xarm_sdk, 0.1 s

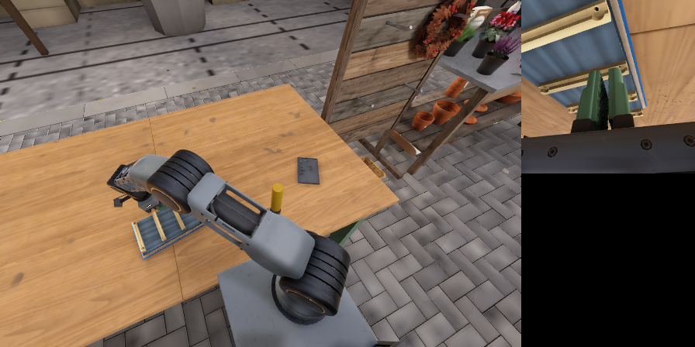R 511 326 71, 2 -22 -98, 100 5 1, 6. Base. Camera 9 138 773, 56 -23 -79, -38 -92 0
arm.set_servo_cartesian([511.0, 326.4, 71.0, 179.6, 12.6, 92.5])
arm.set_gripper_position(54)
base.move(0.0, 0.0, 0.0)

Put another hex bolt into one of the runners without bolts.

arm.set_servo_cartesian([510.7, 371.0, 67.4, 179.0, 17.6, 91.9])
arm.set_gripper_position(4)
